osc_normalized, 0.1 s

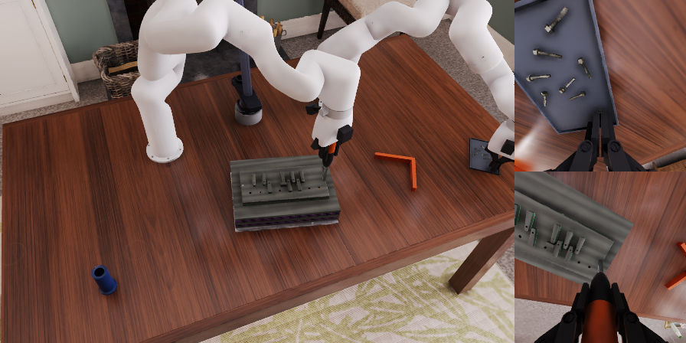R 427 88 979, 0 0 -100, -21 98 0, 29. L 528 681 790, 9 -13 -99, 79 61 -1, 2. Camera 1114 -387 1861, -60 23 -77, 35 94 1

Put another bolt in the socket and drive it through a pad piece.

[0.000, 0.000, 0.000, 0.000, 0.000, 0.000, 1.00, 0.000, 0.000, 0.000, 0.000, 0.000, 0.000, 1.00]
